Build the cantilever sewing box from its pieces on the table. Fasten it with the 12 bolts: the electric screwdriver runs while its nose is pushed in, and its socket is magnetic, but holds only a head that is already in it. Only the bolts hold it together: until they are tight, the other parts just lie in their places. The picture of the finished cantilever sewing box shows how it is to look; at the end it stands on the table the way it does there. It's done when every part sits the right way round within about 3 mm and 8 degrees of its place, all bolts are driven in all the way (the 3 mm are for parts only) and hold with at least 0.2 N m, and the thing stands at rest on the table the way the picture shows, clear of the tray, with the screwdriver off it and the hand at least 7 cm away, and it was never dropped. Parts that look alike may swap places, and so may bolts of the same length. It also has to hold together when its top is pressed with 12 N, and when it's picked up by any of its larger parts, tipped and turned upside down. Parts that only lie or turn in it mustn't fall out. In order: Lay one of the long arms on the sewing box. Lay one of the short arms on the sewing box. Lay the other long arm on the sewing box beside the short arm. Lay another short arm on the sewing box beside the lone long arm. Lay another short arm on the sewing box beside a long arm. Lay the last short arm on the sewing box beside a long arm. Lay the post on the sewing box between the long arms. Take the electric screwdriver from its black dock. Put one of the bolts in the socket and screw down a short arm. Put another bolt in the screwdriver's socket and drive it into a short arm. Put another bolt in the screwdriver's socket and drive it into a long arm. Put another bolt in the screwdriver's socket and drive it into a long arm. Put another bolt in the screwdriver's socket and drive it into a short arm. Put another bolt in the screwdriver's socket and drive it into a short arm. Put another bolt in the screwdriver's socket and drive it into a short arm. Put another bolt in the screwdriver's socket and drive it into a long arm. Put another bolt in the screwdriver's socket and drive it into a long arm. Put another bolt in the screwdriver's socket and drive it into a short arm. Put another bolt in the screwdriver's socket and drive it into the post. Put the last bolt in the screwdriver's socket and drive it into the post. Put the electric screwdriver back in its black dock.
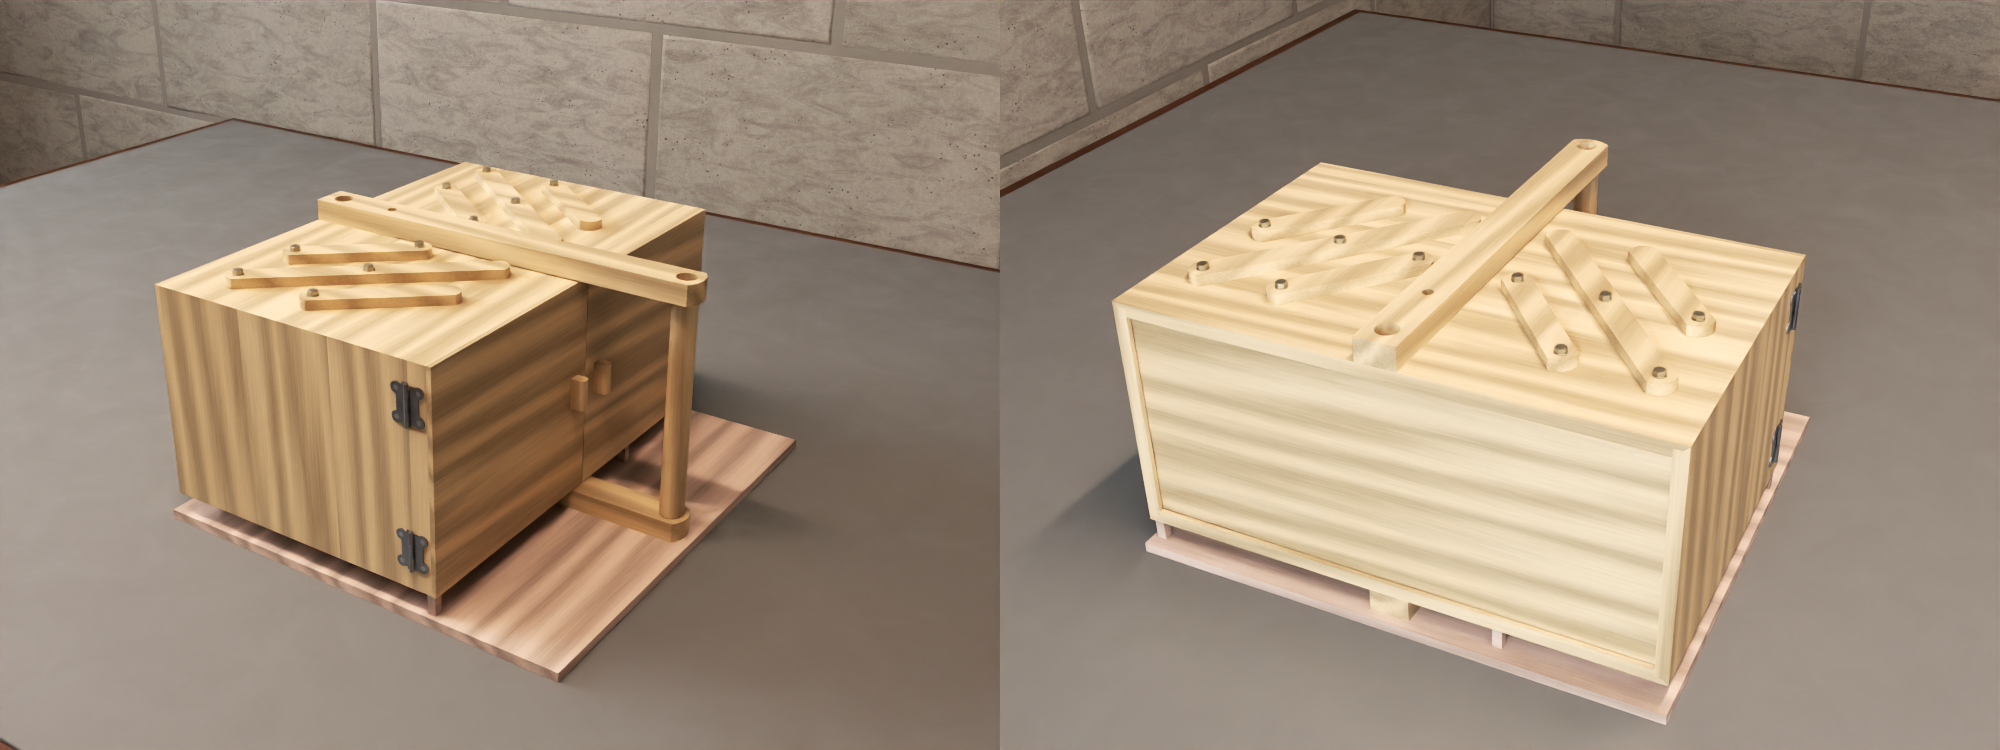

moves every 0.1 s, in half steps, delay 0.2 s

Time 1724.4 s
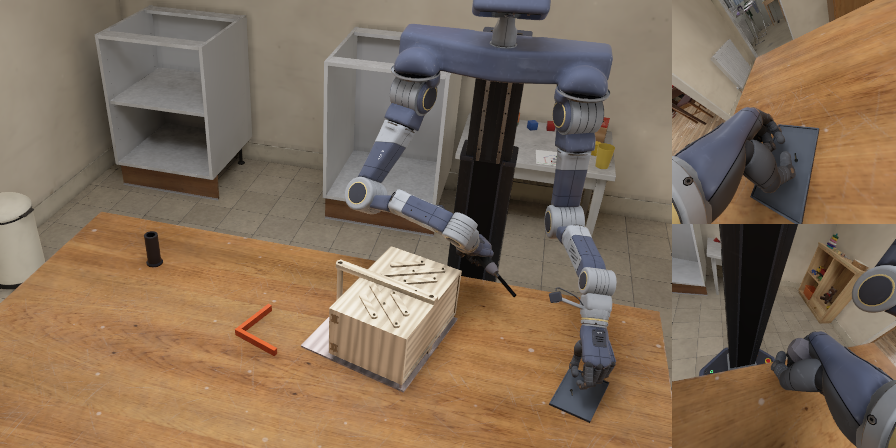C532 R595786654486596525581496559000t535564602i520539567m505537567r491533563l478531560e526744671 L646798552481598495505506600006t517468606i518438608m506456574r490460566l479461560e660755657

L500496500498560501500
L498494501500558500500
L498496501500550500500e531480450
L500496500500540500500
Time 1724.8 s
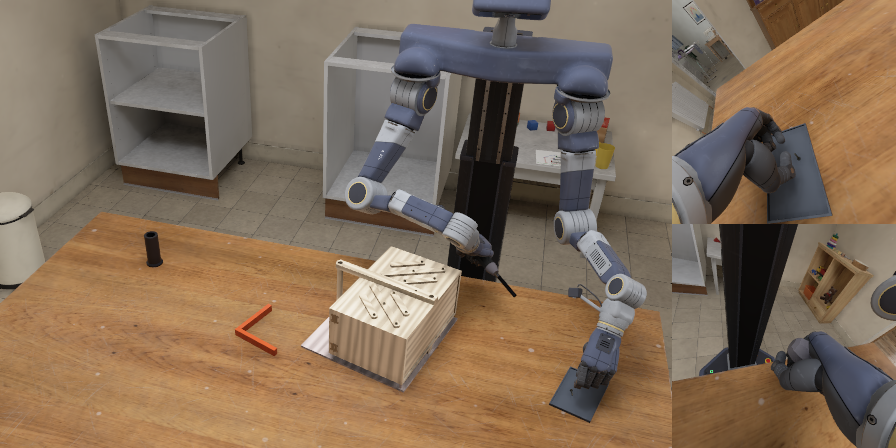C532 R595786654486596525581496559000t535564602i520539567m505537567r491533563l478531560e525744671 L646798552480598504549506587006t517468606i518438608m506456574r490460566l479461560e665752646

L501496502500526500500
L499498503500514500500
L499498503500506500500
hold
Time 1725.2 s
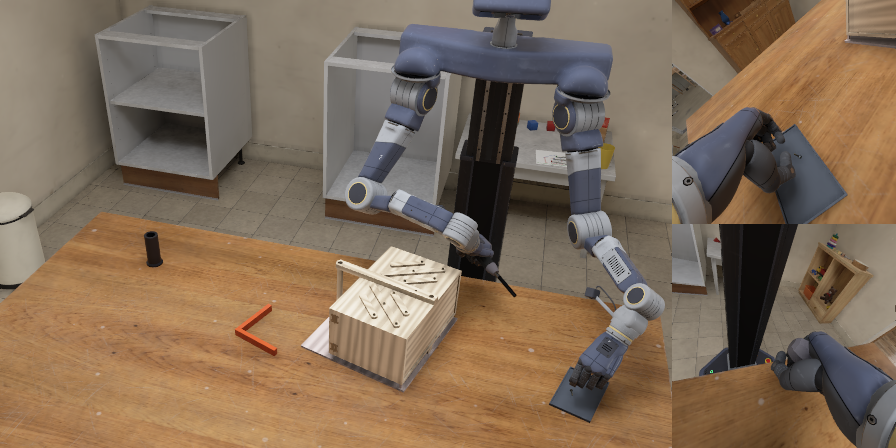C532 R595786654486596525581496559000t535564602i520539567m505537567r491533563l478531560e525744671 L646797552482598509569506572006t517468606i518438608m506456574r490460566l479461560e669749641

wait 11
Ri501506492
Rm500508493
hold
hold
hold
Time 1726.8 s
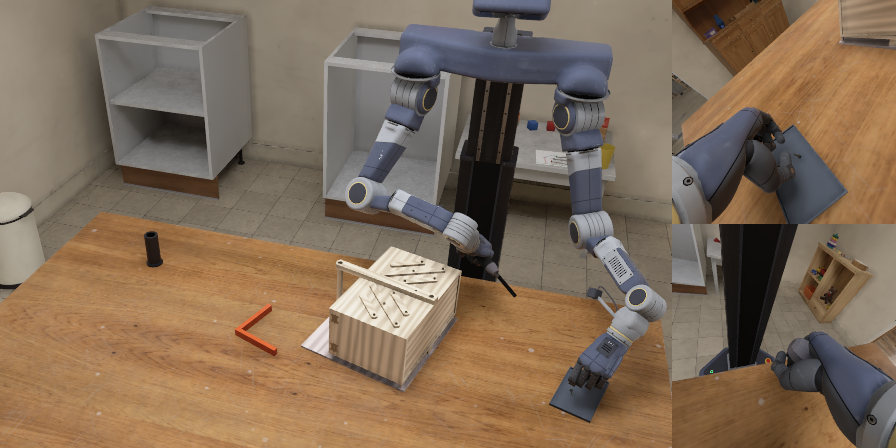C532 R595786654486596525581496559000t535564603i520539567m506537567r491533563l478531560e526744671 L646797552482598509571506570006t517468606i518438608m506456574r490460566l479461560e669748640

hold
hold
hold
hold
Rm500507493
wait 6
Ri500506493
hold
hold
hold
hold
hold
Ri501506493
hold
hold
hold
hold
L499500503
L499506503500502500500t500497499i500503499m500500499r500500499l500500499
L498516504500506500500t501493497i501507497m500500497r500500497l500500498
L497526502499508498500t501489495i502510495l501500497
L497534502497508499500t500502501i500498501m500500501r500500501l500500501
L498534504498506501500t499505503
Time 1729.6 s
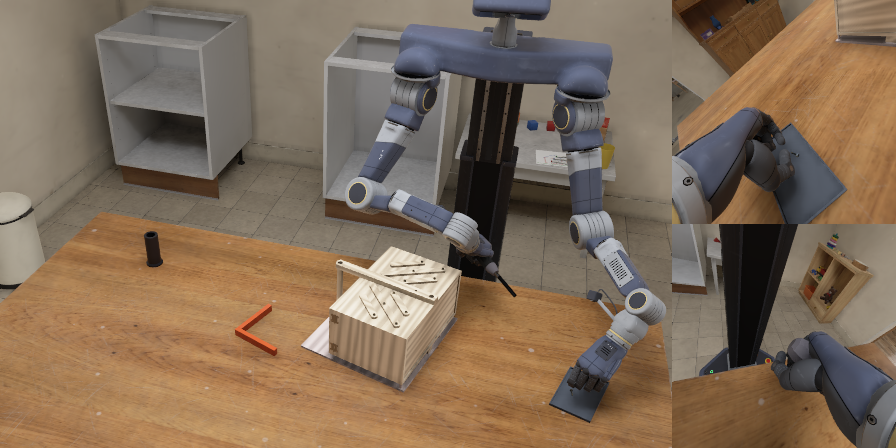C532 R595786654486596525581496559000t535564603i520539567m506537567r491533563l478531560e526744671 L646800552483598510573506568000t518463604i519443606m507456572r490460564l479461558e669748639

L499528505500504500500
L499518503i499498501
L499512503
L498508501
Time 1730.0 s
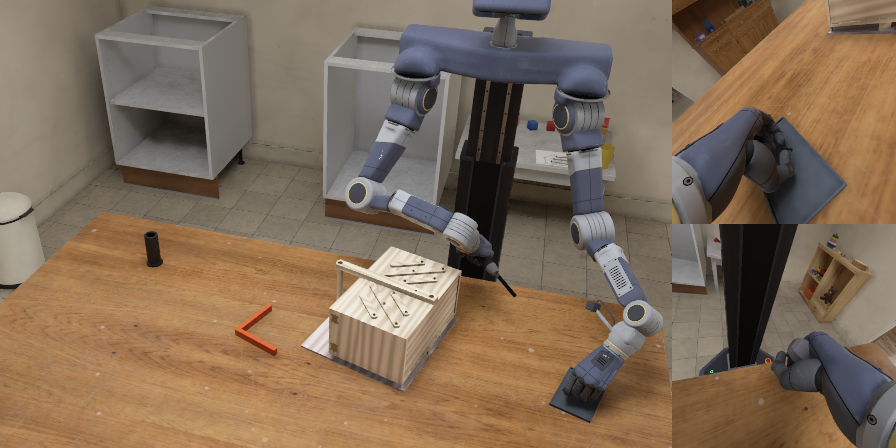C532 R595786654486596525581496559000t535564603i520539567m506537567r491533563l478531560e525744671 L646808552483598510576506565003t517466606i518439608m507456574r490460566l479461560e669747637

L498508501
Rm499507492
L499506503
Lt500501501
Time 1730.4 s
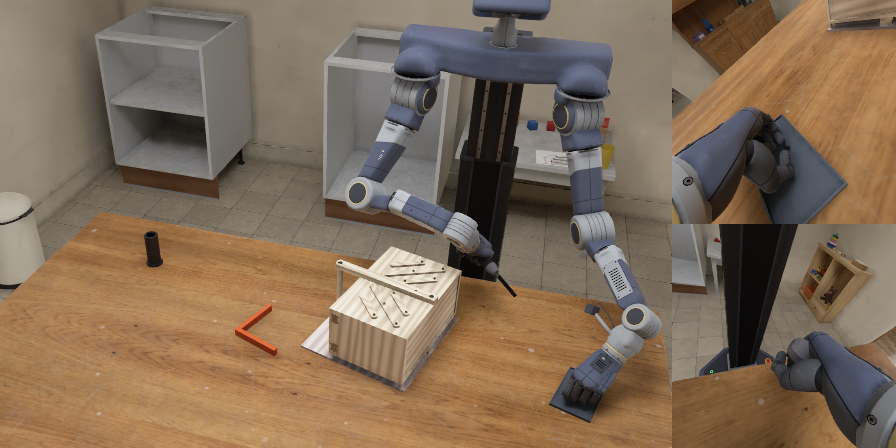C532 R595786654486596525581496559000t535564603i520539567m506537567r491533563l478531560e526744671 L646809552483598510576506565003t518466606i518439608m507456574r490460566l479461560e669747637

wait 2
Lt499501502
Rm500507493
Lt499502503
hold
Lt499499502i500502500
Lt499496501i500505500
hold
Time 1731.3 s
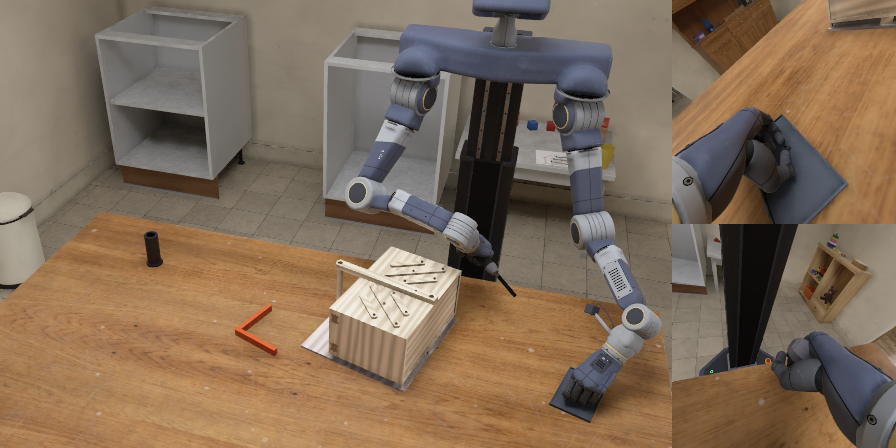C532 R595786654486596525581496559000t535564603i520539567m505537567r491533563l478531560e526744671 L646809552484598510576506565003t518466606i518440608m507456574r490460566l479461560e669747636

Rl500510486 Li501505500
Rm500507493 Li501505500
Lt500499501i501505500
hold
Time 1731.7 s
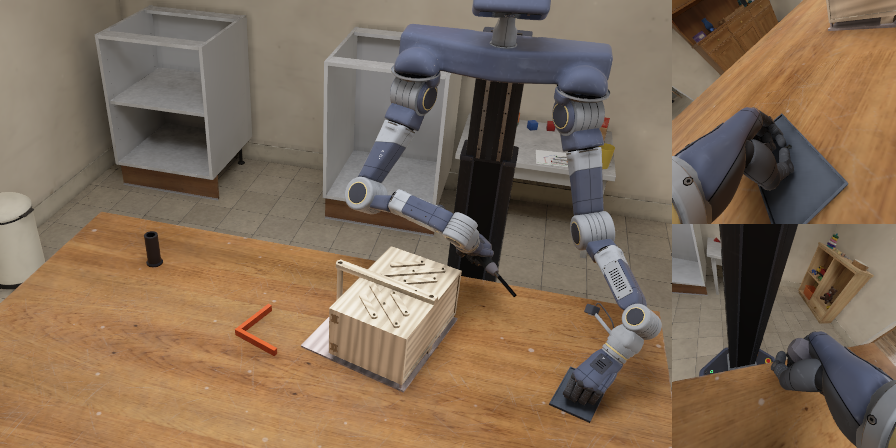C532 R595786654486596525581496559000t535564603i520539567m505537567r491533563l478531560e526744671 L646809552484598510576506565000t518462606i519445608m507456574r490460566l479461560e669747636

Lt500498501
Lt500501500i500502499
Lt500498498i500504497m500500497r500500497l500499498
Lt500498499l501500497
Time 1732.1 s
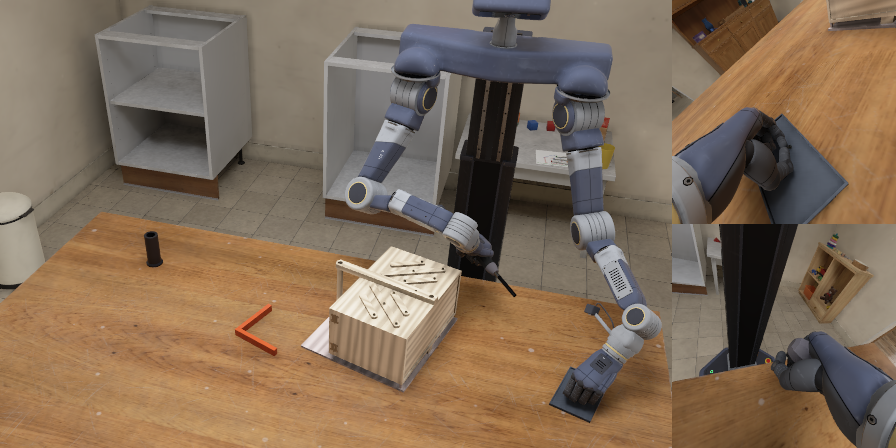C532 R595786654486596525581496559000t535564603i520539567m505537567r491533563l478531560e525744671 L646809552483598510576506565000t518461606i519448608m507456574r490460566l479461560e669747636

Rl499510487 Lm500500497r500500497l501500497
Li501503499m500500497r500500497l501500497
Lm500500497r500500497
Lm500500497r500500497l500500498
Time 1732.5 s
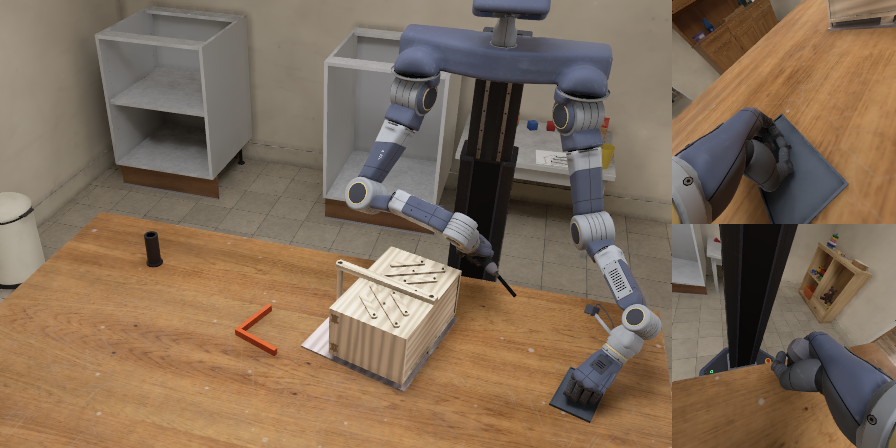C532 R595786654486596525581496559000t535564603i520539567m505537567r491533563l478531560e525744671 L646809552483598510576506565000t518462605i519449607m507456571r490460563l479461557e669747636

Lm500500497l500499498
Lm500500497r500499498
Ll500499499
Lm500499498l500499499
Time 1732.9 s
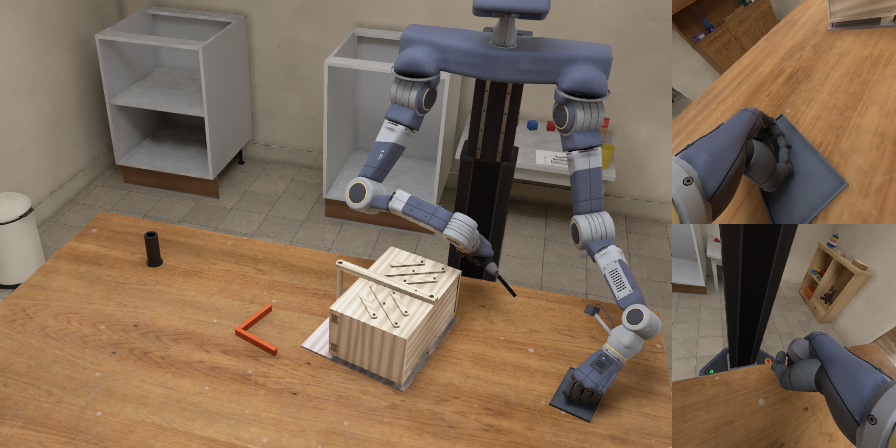C532 R595786654486596525581496559000t535564603i520539567m505537567r491533563l478531560e525744671 L646809552483598510576506565000t518462605i520449608m507456566r491460559l479460553e669747636

Lt500497499r499499499
hold
Lr499499499
Lr500499499
hold
hold
Ri500507493
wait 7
Ri501506493
hold
Rr498510491
hold
hold
hold
hold
Rr499510491 Lt501497499
hold
hold
hold
hold
Rr499510490
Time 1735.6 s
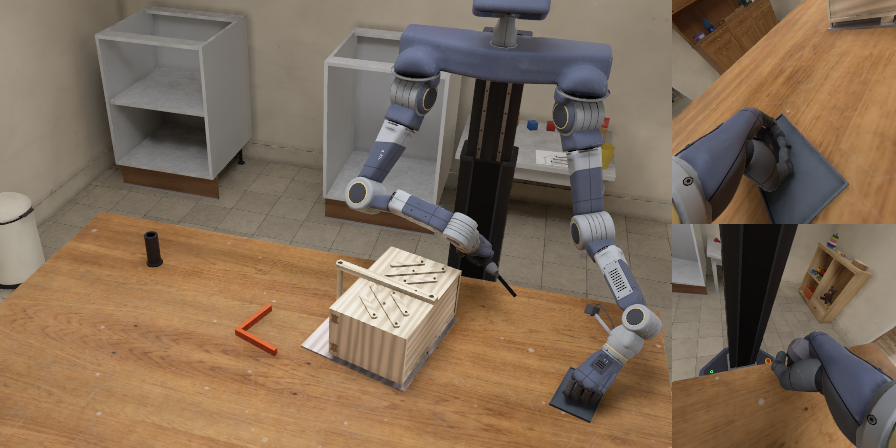C532 R595786654486596525581496559000t535564602i520539567m505537567r491533563l478531560e525744671 L646809552484598510576506565000t518462605i520449608m507455564r490458557l479459552e669747636

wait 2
L499502505
hold
R502492499 L499498505
R504484495e498490480 L496490509504502502500
R507480489 L493480516507502505500
R512478477 L490472522511504507500
R518478467 L483470535516508512500
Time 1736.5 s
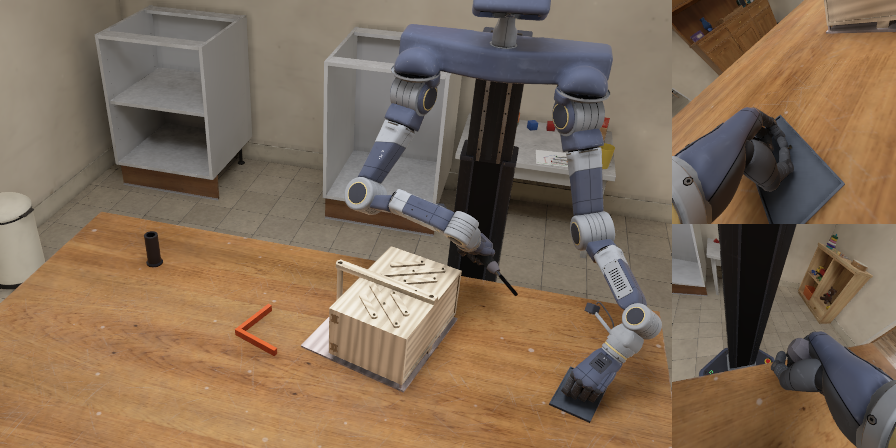C532 R595784653486596525581496559000t535564602i520539567m505537567r491533563l478531560e525743670 L645808553482598512576506564000t518462606i520449608m507455564r490458557l479459552e669747637

R523486459 L480468546522510515500
R525500455 L478468554528512516500
R525516455 L477468560528514516500
R524528458 L479470559527514514500
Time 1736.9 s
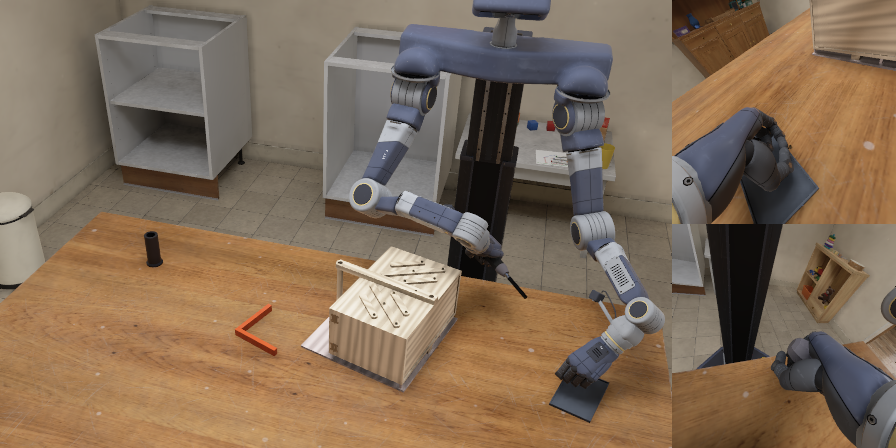C532 R600781643486596526581496559000t535564602i520539567m505537567r491533563l478531560e530739658 L641800564474592530580504559000t518462606i520449608m507455564r490458557l479459552e670747637

R522536462499500498500 L483474554526514513500
R518536467 L487478545521512509500
R515530470 L491482536516508507500
R514522476 L493488527512506505500
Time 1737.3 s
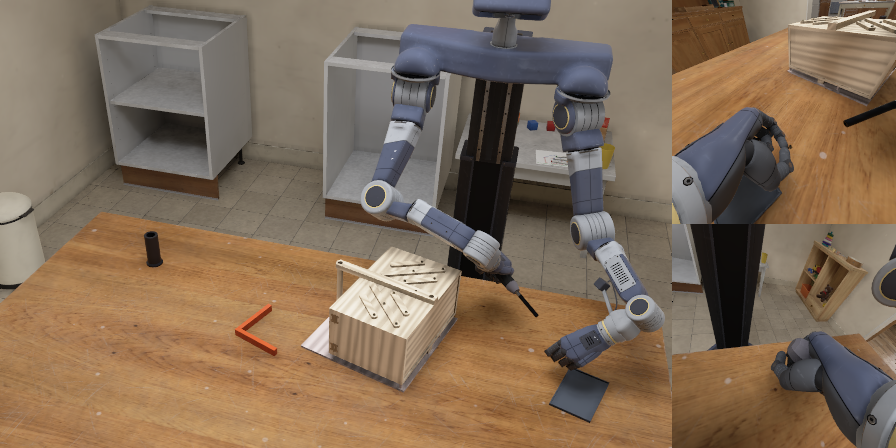C532 R606789634486595527581495559000t535564602i520539567m505537567r491533563l478531560e537736651 L637794576470582549586501551000t518462606i520449608m507455564r490458557l479459552e669748638

R513514479 L497492518
R509506483 L497494511503502501500
R506502490 L498496508t501496498
R502500496i501506492 L497498506
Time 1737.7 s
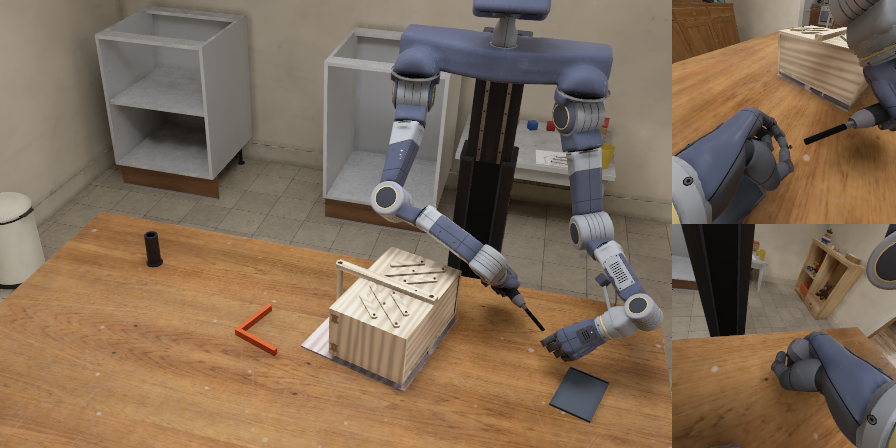C532 R609793629486595526581495559000t535564602i520539567m505537567r491533563l478531560e542734648 L636793580469578554587500549000t518462606i520449608m507455564r490458557l479459552e669748638

L497498506
R501498502497500499500
hold
hold
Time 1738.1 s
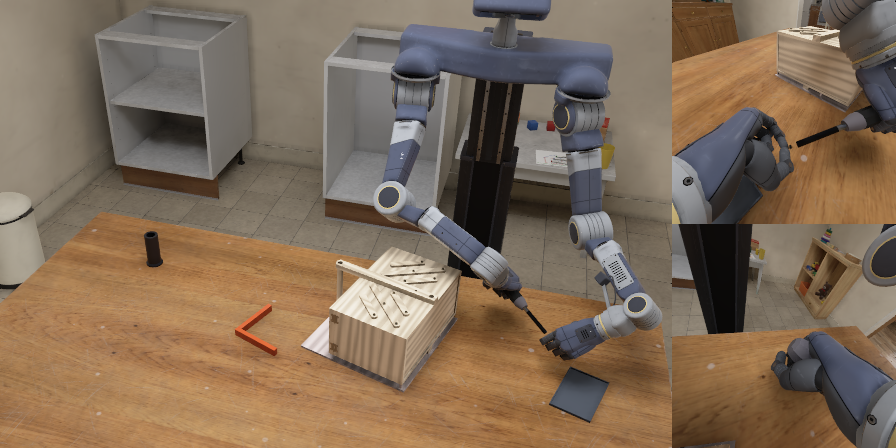C532 R609793628486596526581496559000t535564603i520539566m505537567r491533563l478531560e543734647 L636792581470578555587500549000t518462606i520449608m507455564r490458557l479459552e669748639

hold
R497496502
hold
L499496503
Ri501506493 Li500502499
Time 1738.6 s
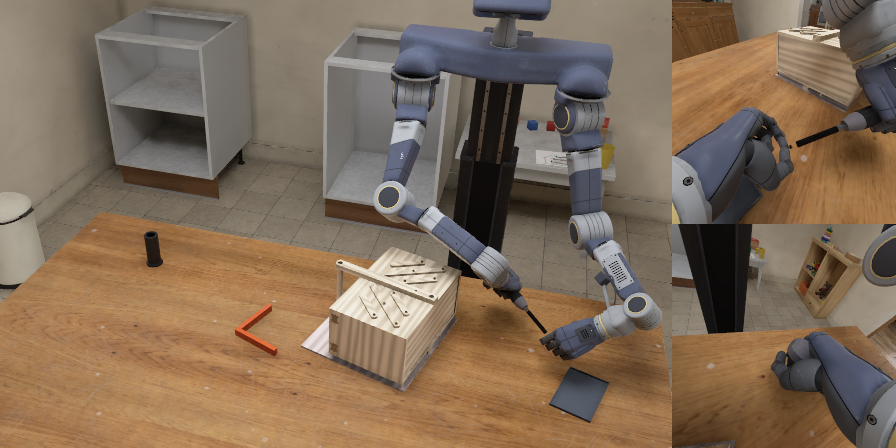C532 R609793628486596526581496559000t535564603i520539566m505537567r491533563l478531560e542734647 L636792581470578555587500549000t518462606i520449608m507455564r490458557l479459552e669748639

L499500503
hold
hold
L499496503
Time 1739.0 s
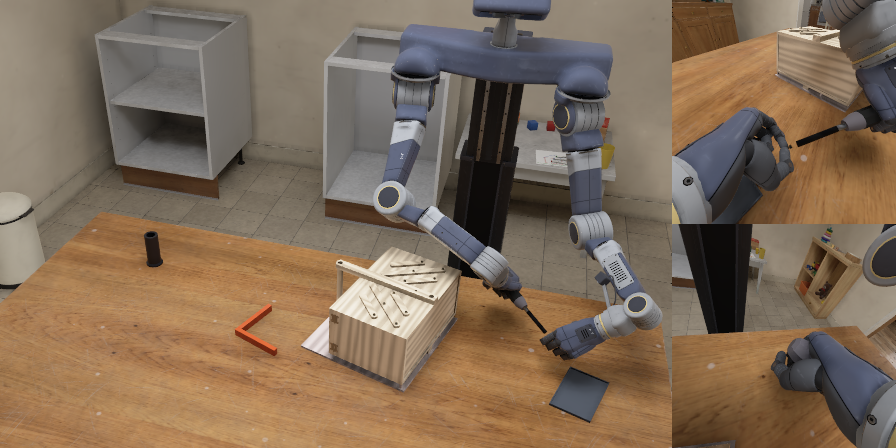C532 R609793628486596526581496559000t535564603i520539567m505537567r491533563l478531560e542734647 L636792581469578555587500549000t519462606i520449608m507455564r490458557l479459552e669748639

Rm501507493
Ri500506493l500510486 L498500504t500496498
hold
L498498501
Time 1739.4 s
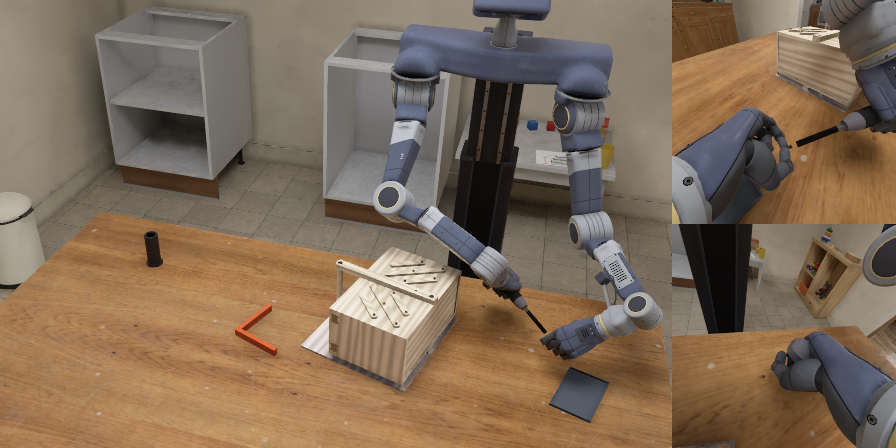C532 R609793628486596526581496559000t535564603i520539567m506537567r491533563l478531560e542734647 L636792581470578555587500549000t518462606i520449608m507455564r490458557l479459552e669748639

Rm500507493
Rm499507493 L499496503
hold
L499500503
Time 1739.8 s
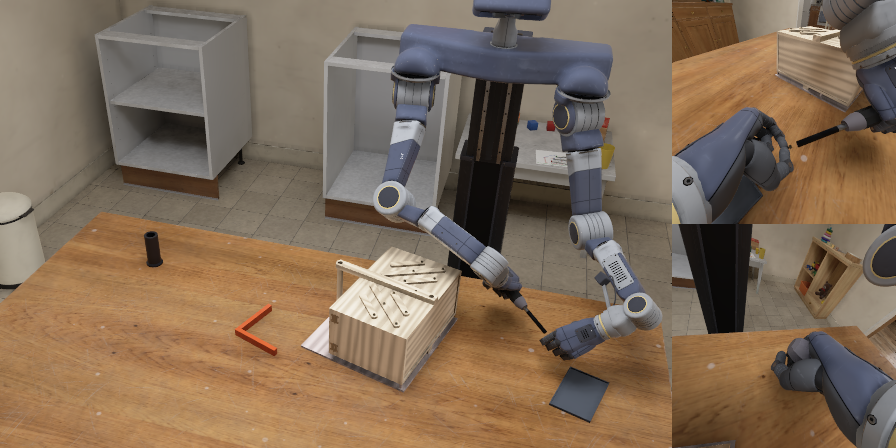C532 R609793628486596526581496559000t535564602i520539567m506537567r491533563l478531560e542734647 L636792581470578555587500549000t518462606i520449608m507455564r490458557l479459552e669748639

hold
L499498503
L499496503
Rl499510487
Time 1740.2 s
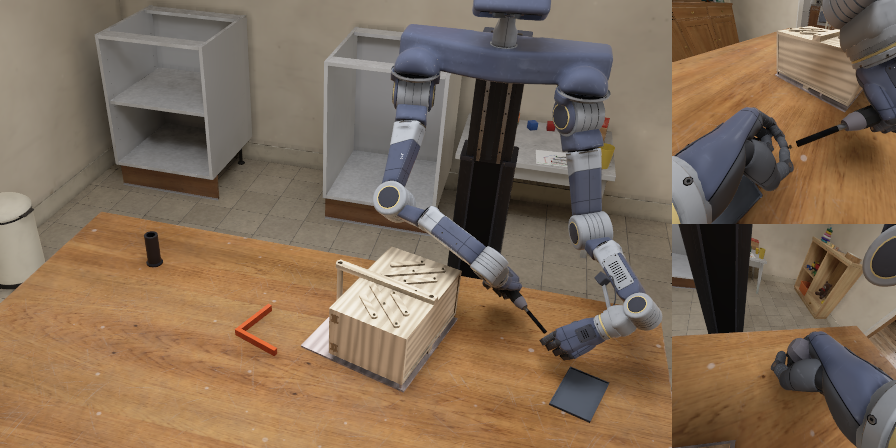C532 R609793628486596526581496559000t535564602i520539567m505537567r491533563l478531560e542734647 L636792581470578555587500549000t518462606i520449608m507455564r490458557l479459552e669748639

hold
L498500504
hold
L498498501
hold
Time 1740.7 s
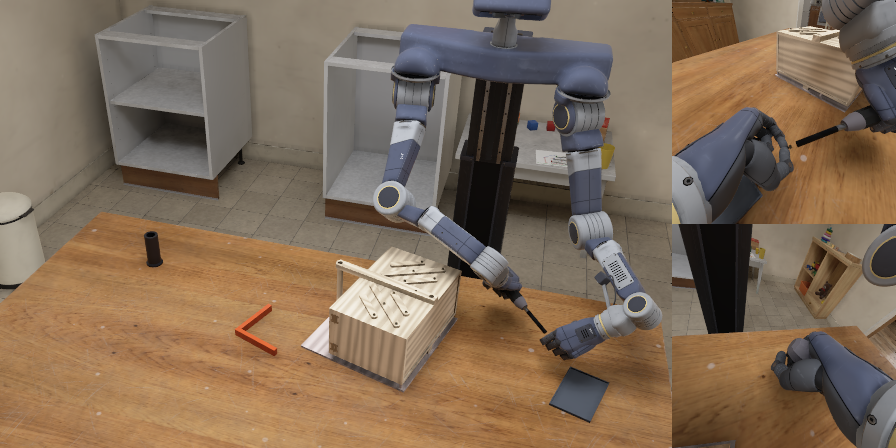C532 R609793628486596526581496559000t535564602i520539567m505537567r491533563l478531560e542734647 L636792581469578555587500549000t518462606i520449608m507455564r490458557l479459552e669748639

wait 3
Ri501506493
hold
L498496504499502498500
L496496505498508492500
L495496507498516485500
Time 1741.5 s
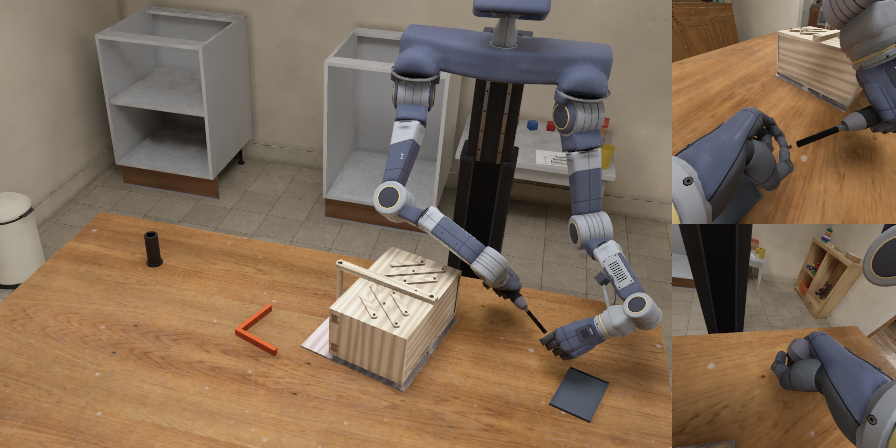C532 R609793628486596526581496559000t535564602i520539567m505537567r491533563l478531560e542734647 L636792581470578555588500548000t518462606i520449608m507455564r490458557l479459552e669748639

L495492507497520483500
L495492507498518485500
L495494507499510491500i500502499
L495496507
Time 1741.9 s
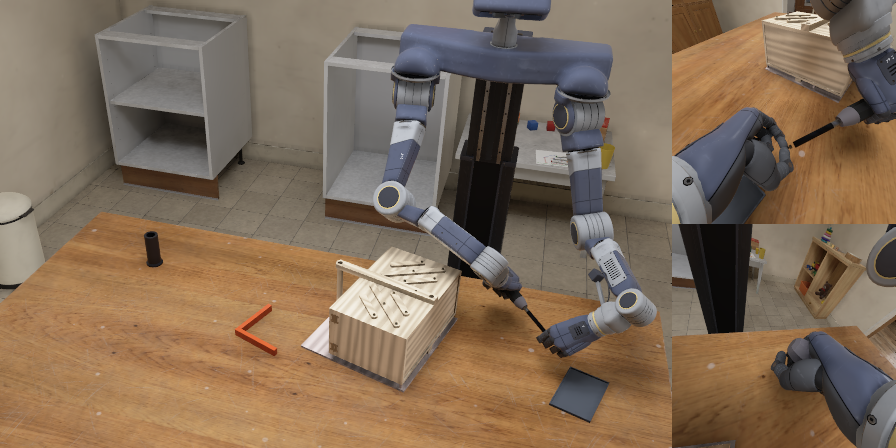C532 R609793628486596526581496559000t535564602i520539567m505537567r491533563l478531560e542734647 L635791582487582556593490537000t518462606i520449608m507455564r490458557l479459552e669747636

L497498506499500498500
L499500505
L496502505
hold
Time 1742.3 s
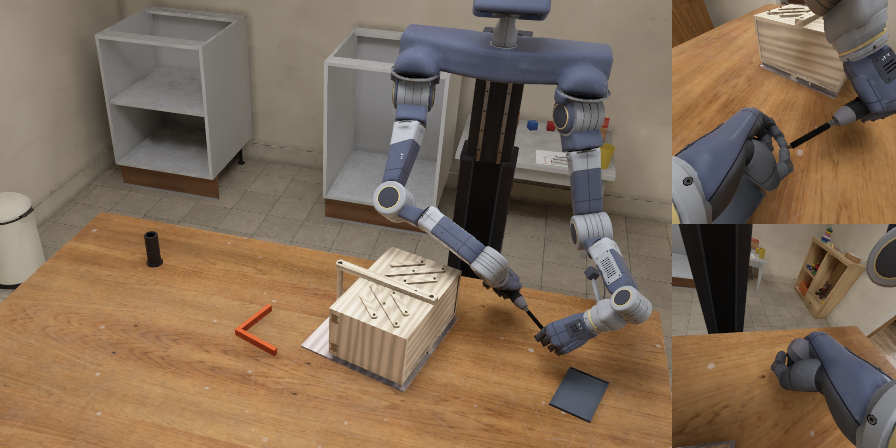C532 R609793628486596526581496559000t535564602i520539567m505537567r491533563l478531560e542734647 L635791583489582556593488535000t518461606i519449608m507455564r490458557l479459552e668747637

L498500504497500499500
L498498504493498495500
L500496504491494492500
L500496504488494491500
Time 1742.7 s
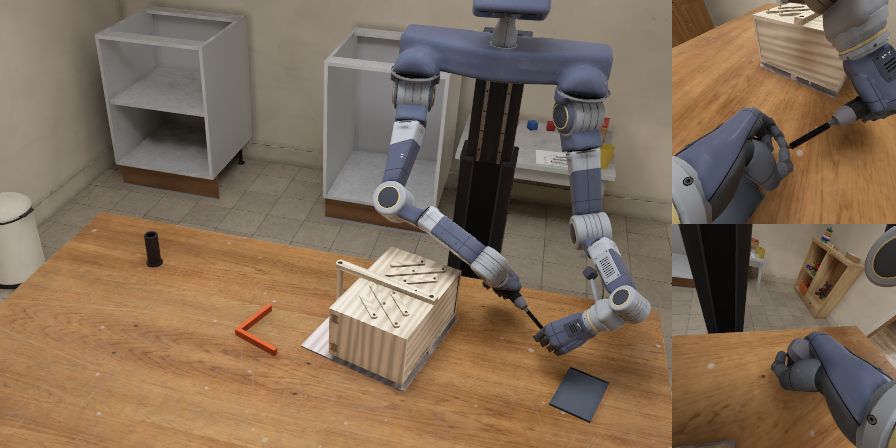C532 R609793628486596526581496559000t535564602i520539567m505537567r491533563l478531560e542734647 L635792583490584554592488536000t518461606i519449608m507455564r490458557l479459552e668748638

L499496503487494489500
L499496503487494489500
L499498503488494491500t501496497
L499498503489494493500
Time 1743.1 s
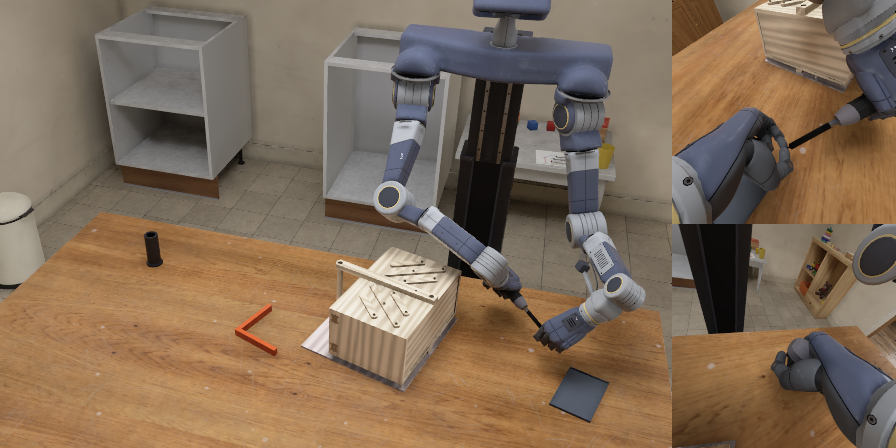C532 R609793628486596526581496559000t535564602i520539567m505537567r491533563l478531560e542734647 L635791583493588546590485542000t518461606i519449608m507455564r490458557l479459552e667750642

L500496504490494499500
L500496504494496501500
L499498503500500496500
L498500501504504491500
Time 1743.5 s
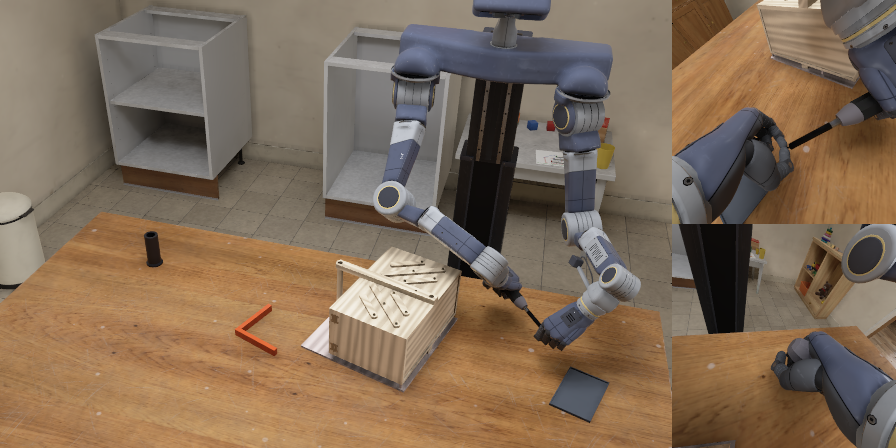C532 R609793628486596526581496559000t535564602i520539567m505537567r491533563l478531560e542734647 L635791583494592539587486547000t518462606i519449608m507455564r490458557l479459552e666752648

L498498501506504490500
L498498501
L500498500500500500500
L502498499498500504500
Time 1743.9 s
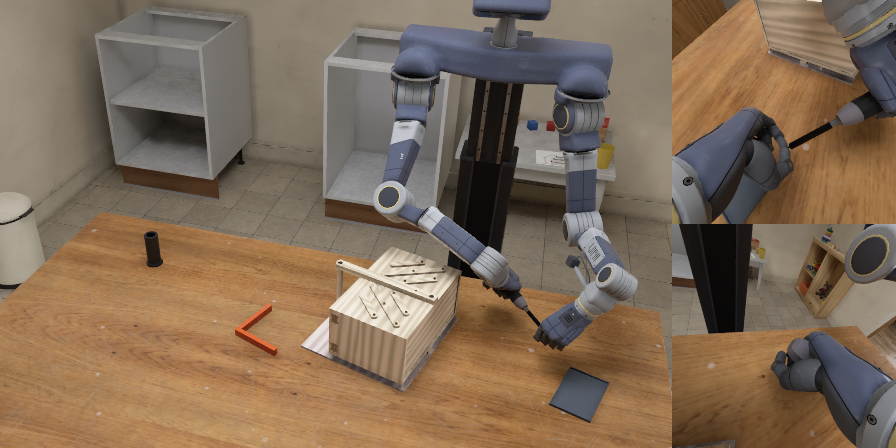C532 R609793628486596526581496559000t535564602i520539567m505537567r491533563l478531560e542734647 L635791583500591541587479545000t519462606i519449608m507455564r490458557l479459552e666751646

L502500496497498506500
L502500496
Lt500496497
L500498500498500501500
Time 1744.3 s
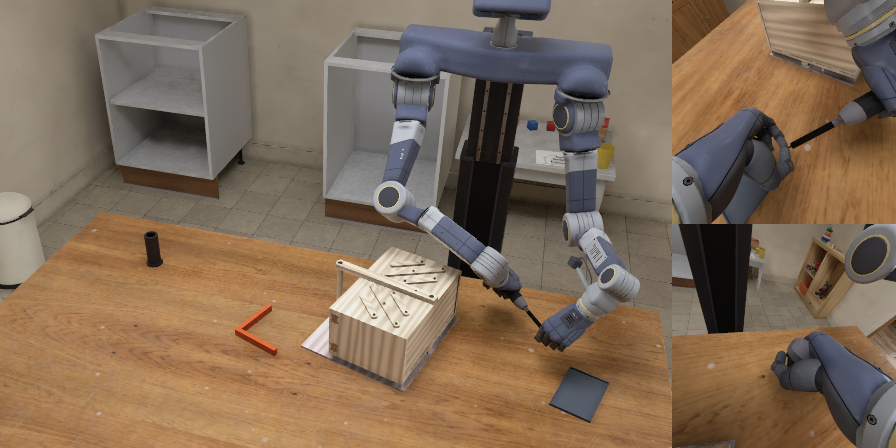C532 R609793628486596526581496559000t535564602i520539567m505537567r491533563l478531560e542734647 L636791582497591540587482546000t519462606i519449608m507455564r490458557l479459552e667751646

Ri500507493
hold
Lt499498500i500504497
Rl499510486
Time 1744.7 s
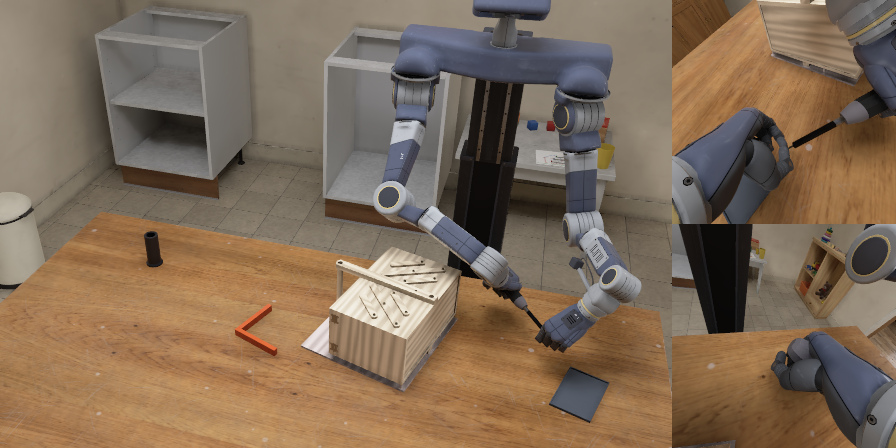C532 R609793628486596526581496559000t535564602i520539567m505537567r491533563l478531560e542734647 L636791581497592540587483546000t519460604i519449608m507455564r490458557l479459552e667751646

Li501504498
hold
Ri501506493
hold
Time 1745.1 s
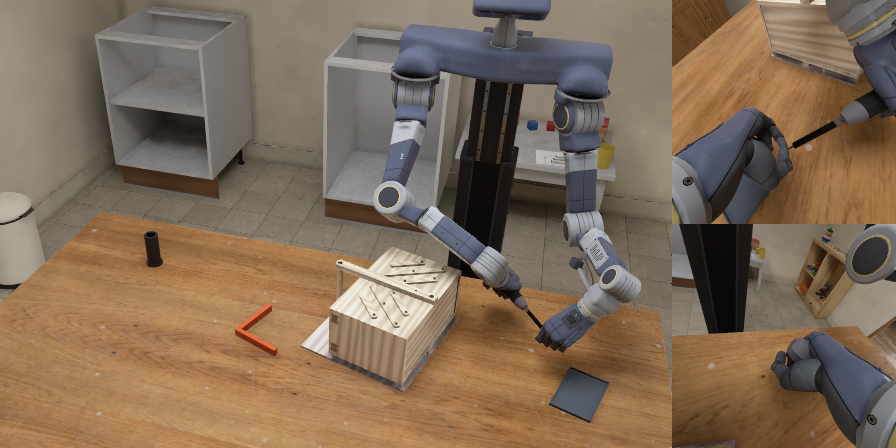C532 R609793628486596526580496559000t535564602i520539567m505537567r491533563l478531560e542734647 L636791581497592540587483546000t518460605i520450608m507455564r490458557l479459552e667751646

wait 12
Rl500510486
hold
hold
hold
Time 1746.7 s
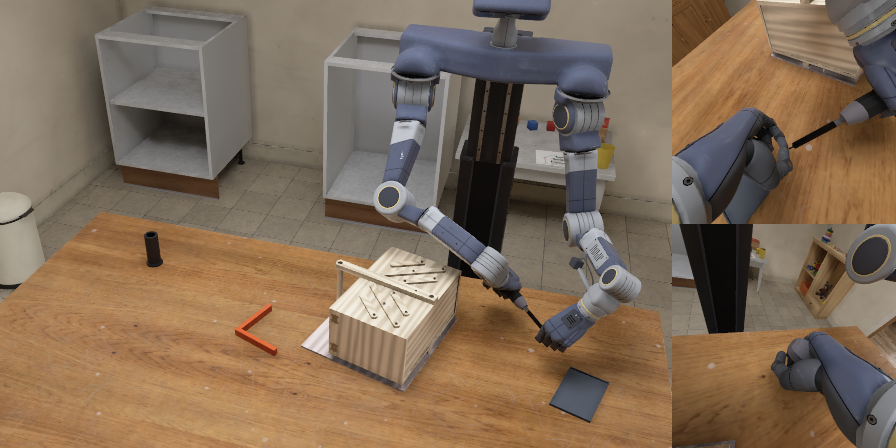C532 R609793628486596526580496559000t535564602i520539567m505537567r491533563l478531560e543734647 L636791581497592540587483546000t518460605i520450608m507455564r490458557l479459552e667751646

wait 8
Rl499510486
hold
hold
hold
Ri501506492m501507493
hold
hold
Rm500507493
hold
hold
Rm499507493
Ri500506493
hold
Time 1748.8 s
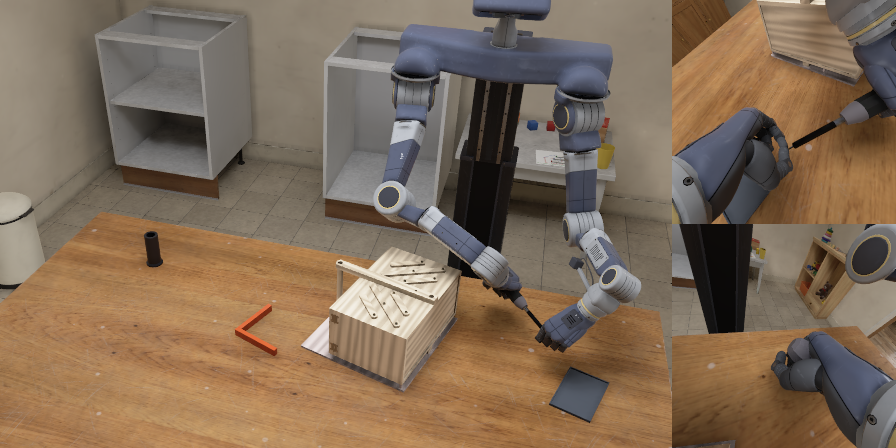C532 R609793628486596526580496559000t535564603i520539566m506537567r491533563l478531560e542734647 L636791581497592540587483546000t518460605i520450608m507455564r490458557l479459552e667751646

hold
hold
hold
hold
hold
hold
hold
hold
hold
hold
hold
Ri501506493
hold
hold
Rm500507493
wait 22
Ri500507493
hold
Rl500510486
hold
hold
hold
Ri501506493
hold
hold
hold
hold
hold
hold
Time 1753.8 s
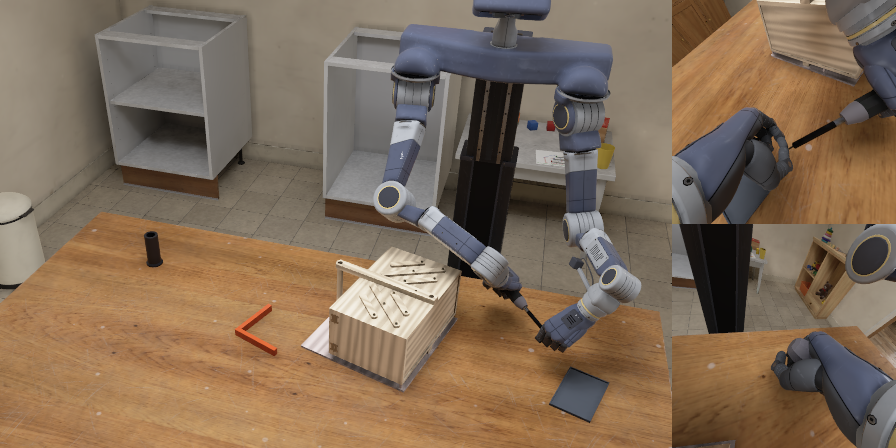C532 R609793628486596526580496559000t535564602i520539567m505537567r491533563l478531560e543734647 L636791581497592540587483546000t518460605i520450608m507455564r490458557l479459552e667751646

Lt499500500i500500499m500501503r500500502l500500502
Lt500504501i499494500m500500506r500501504l501502503
Lt500506501i499490500m500500506r500502507l500502505
Lt500506501i499491500m499499504r500501506l500500503
Rl499510487 Ll500500503
L499498503m500500502r500500502
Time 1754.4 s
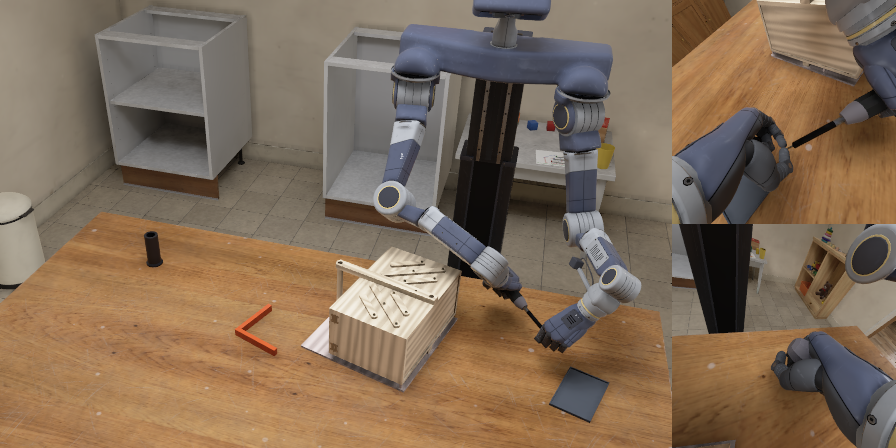C532 R609793628486596526581496559000t535564602i520539567m505537567r491533563l478531560e542734647 L636791581497592540587483546000t518463606i519444607m507456570r490459562l479461556e667751646

L501496502
L500492500l500500501
R499496505 L500486496m500500501
R496494509 L500480496
